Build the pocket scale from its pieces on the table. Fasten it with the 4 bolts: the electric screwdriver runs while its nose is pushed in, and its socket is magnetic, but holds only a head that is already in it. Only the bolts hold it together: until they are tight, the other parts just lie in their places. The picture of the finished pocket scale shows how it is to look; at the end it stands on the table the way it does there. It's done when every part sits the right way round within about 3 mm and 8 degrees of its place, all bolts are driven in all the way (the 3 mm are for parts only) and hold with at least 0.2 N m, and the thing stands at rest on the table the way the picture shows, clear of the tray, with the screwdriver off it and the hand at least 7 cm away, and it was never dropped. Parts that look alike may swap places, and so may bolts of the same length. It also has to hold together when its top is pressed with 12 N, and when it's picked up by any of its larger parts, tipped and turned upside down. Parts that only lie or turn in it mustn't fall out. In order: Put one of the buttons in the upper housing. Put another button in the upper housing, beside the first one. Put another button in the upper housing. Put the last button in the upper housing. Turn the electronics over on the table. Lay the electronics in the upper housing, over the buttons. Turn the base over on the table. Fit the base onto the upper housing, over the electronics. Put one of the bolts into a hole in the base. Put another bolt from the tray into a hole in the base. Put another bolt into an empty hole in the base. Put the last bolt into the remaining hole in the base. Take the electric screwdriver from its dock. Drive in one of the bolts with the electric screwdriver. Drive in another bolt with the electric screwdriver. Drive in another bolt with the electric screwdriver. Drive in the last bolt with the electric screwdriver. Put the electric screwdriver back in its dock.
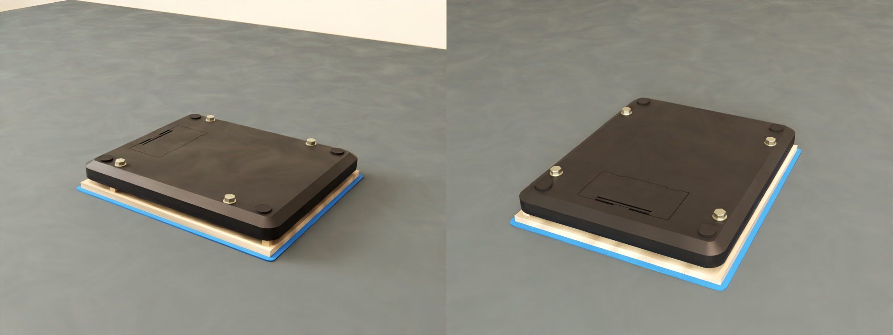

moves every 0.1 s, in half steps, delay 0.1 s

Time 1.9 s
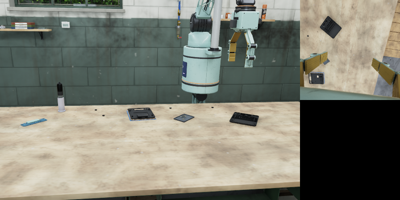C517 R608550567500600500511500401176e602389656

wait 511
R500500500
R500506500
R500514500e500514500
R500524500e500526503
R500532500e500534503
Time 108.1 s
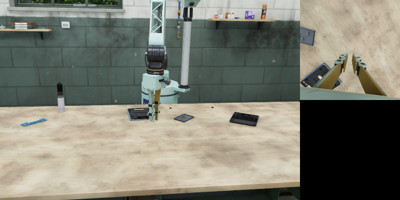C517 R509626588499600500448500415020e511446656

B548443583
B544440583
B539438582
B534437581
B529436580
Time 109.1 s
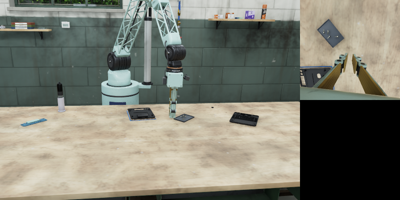C517 R534626607499600500507500400020e496446664

B505449567
B501453564
R500500500 B498457561
B497461557
B496466553
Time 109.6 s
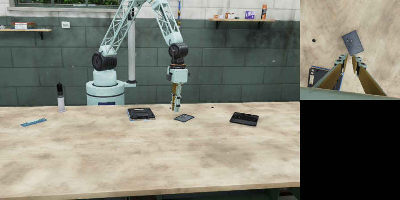C517 R541626632499600499532499405020e490446678

B495470549
B495474544
B494477539
B494481535
B495484530
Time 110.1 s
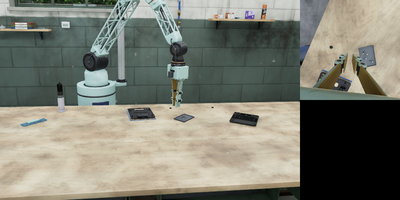C517 R544626655500600499548499412020e485446691

B496487524
B497490519
B497493514
B498496509
B500498504
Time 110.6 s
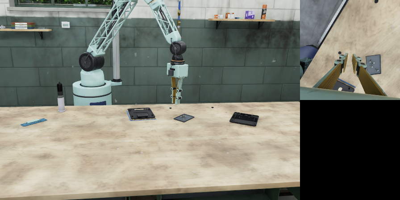C517 R545626668500600499556499417020e483446698

hold
hold
hold
hold
hold
hold
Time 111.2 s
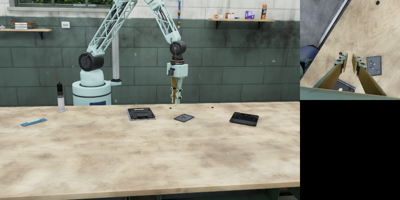C517 R545626668500600500556500417020e483446698

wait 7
R502500500
R511498501
R522496505500498500536
R542494510500496500500
R564494515500496500500
R583494518500494500500
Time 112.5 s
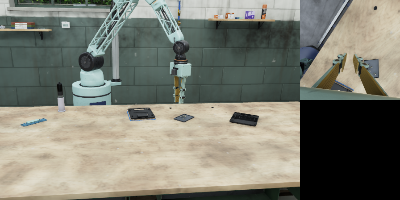C517 R552625670500600500558500418037e485447699

R594494522500492500500
R599496524500492498500
R601498526500492498500
R601502526501492496500
R603508525501492496500
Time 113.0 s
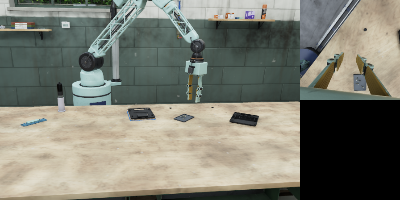C517 R578624676498600500563501423056e498456704

R601512526499492496500
R600516526499492496500
R586516523501494496500
R571514521500494494500
R551512514
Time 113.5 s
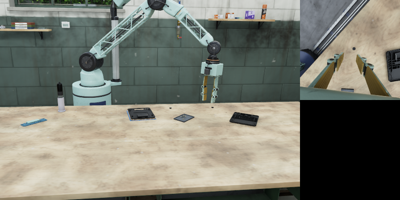C517 R604627683498600500569502427056e514471708

R533508508
R515506502
hold
hold
hold
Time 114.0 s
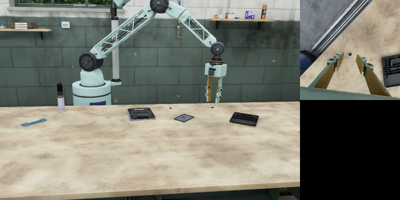C517 R610628685500600500569500428056e518475709

R500500500500498500500
hold
hold
hold
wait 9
R500502500502498500468
